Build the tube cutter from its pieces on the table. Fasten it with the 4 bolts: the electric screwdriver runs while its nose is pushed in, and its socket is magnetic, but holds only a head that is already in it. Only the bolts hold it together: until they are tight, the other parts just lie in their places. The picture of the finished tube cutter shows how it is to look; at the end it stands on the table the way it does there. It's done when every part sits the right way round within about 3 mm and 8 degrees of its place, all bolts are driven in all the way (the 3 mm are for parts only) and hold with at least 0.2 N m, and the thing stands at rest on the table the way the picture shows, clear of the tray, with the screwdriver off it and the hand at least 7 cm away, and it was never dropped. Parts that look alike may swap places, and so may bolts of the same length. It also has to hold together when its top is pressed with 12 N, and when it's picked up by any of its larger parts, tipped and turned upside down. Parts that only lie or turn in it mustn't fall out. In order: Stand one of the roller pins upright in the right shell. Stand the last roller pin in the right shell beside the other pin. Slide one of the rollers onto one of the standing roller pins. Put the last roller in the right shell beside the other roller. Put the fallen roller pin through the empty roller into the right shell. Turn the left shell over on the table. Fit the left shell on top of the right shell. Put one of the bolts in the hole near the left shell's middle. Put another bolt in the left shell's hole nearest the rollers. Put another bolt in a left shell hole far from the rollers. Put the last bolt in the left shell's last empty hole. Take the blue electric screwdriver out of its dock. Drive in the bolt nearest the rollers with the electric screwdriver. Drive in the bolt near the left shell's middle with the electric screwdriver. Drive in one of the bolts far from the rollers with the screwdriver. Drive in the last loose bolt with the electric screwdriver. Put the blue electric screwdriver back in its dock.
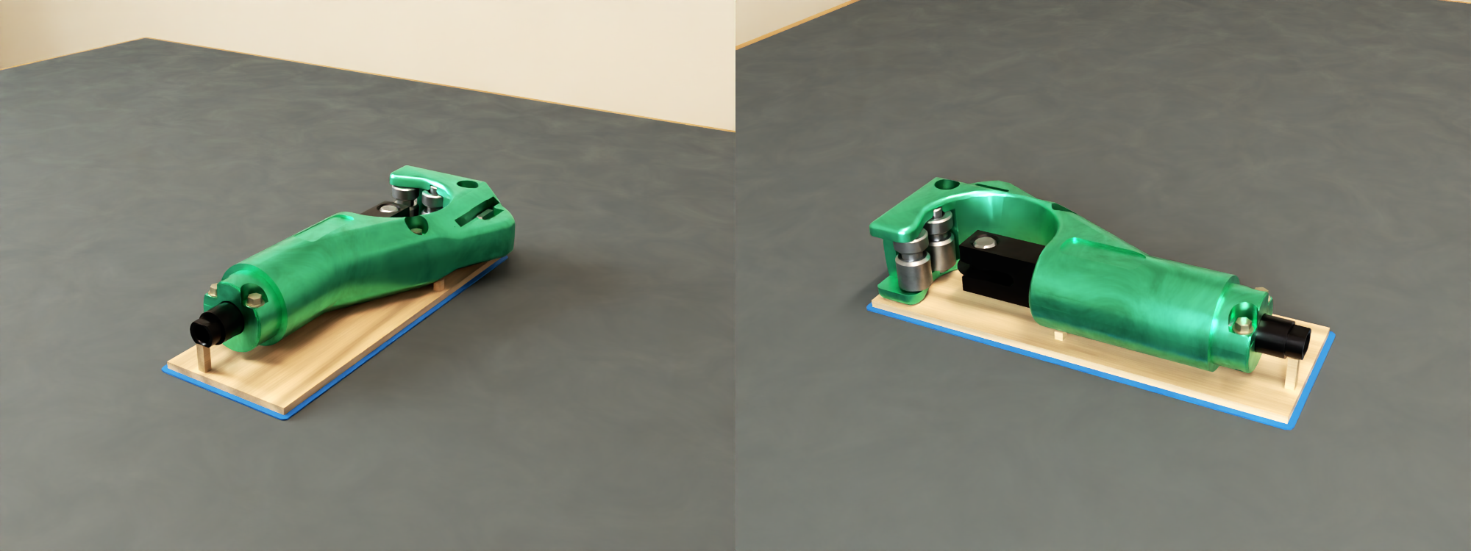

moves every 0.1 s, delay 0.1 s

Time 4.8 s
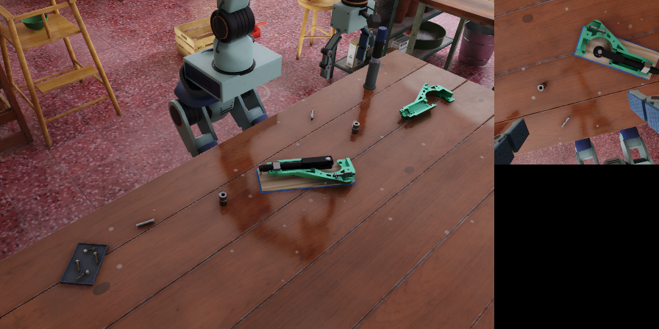C542 R565649511500600500425500434138e500556565

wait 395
R499502501
R498507505501501500500
R496512508503503501460
R494518512505506502460
R493523514508509502460
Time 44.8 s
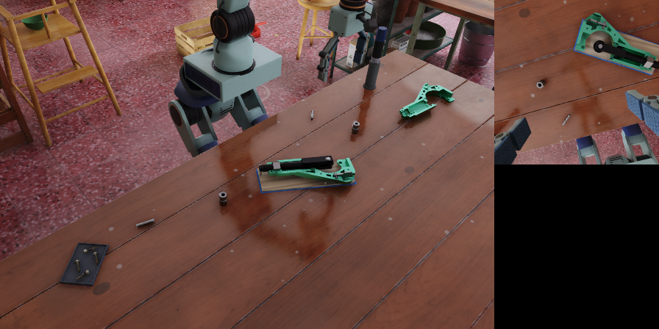C542 R564652513499600503423501437127e500556565

R492527516510511502460
R491528517512512503460
R492529519512513503460
R492531519512513503460
R493530519512513503468
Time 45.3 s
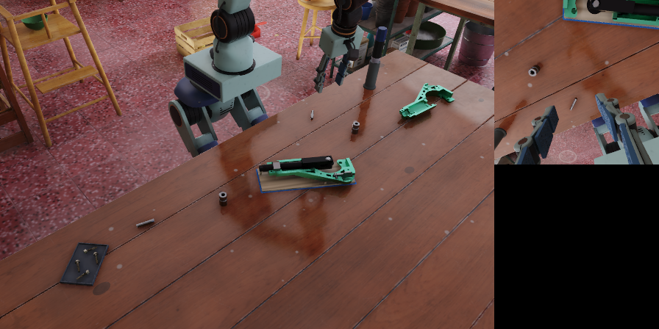C542 R559669524497597525410508458046e505558558

R494530518513513504500
R494530517513513504500
R495529515512513503500
R495528515512514503500
R496527516512513503500
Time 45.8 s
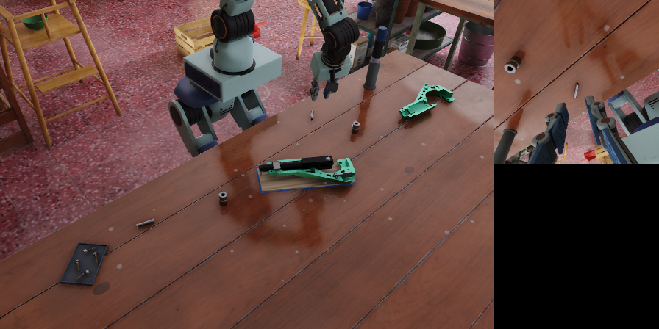C542 R556685533500588548402509484028e513563546

R495527515512513503500
R496525513511513503500
R497523512510512503500
R498519511509510502500
R499515509508509502500
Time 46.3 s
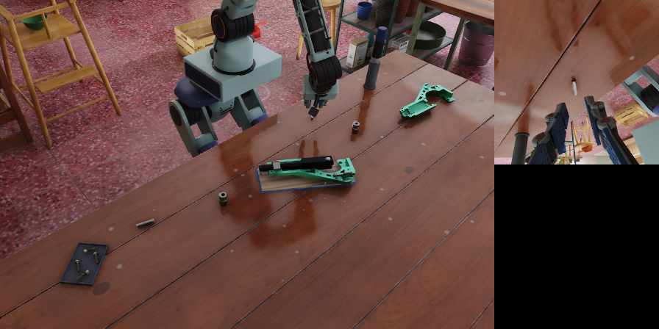C542 R555697540507577563400504506028e517569535

R499513507507508502500
R500514506505506501500
R501513506503504500500
R501511505
R500507503
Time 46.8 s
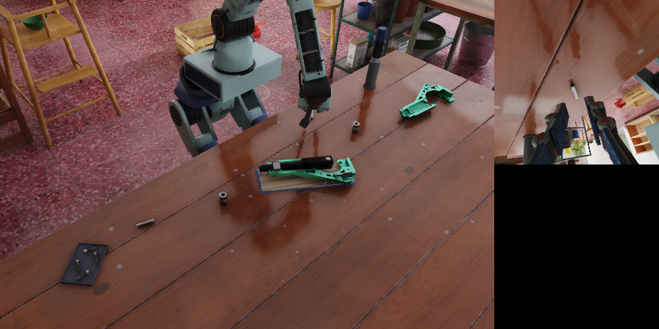C542 R555705544513571569402501518028e520577526

R500503501500500500500
hold
R500500500
hold
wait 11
R500501500500500500489
